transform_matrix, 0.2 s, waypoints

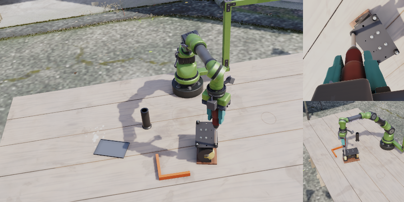R 531 18 259, 0 0 -100, -65 -76 0, 35. Camera 1516 -245 1210, -77 2 -64, 11 99 -11
matrix: 0.762 -0.648 -0.003 0.531 -0.648 -0.762 0.001 0.018 -0.003 0.001 -1.000 0.259; gripper: 0.035

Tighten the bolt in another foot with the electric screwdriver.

matrix: 0.761 -0.649 -0.001 0.531 -0.649 -0.761 0.002 0.018 -0.002 -0.001 -1.000 0.254; gripper: 0.000
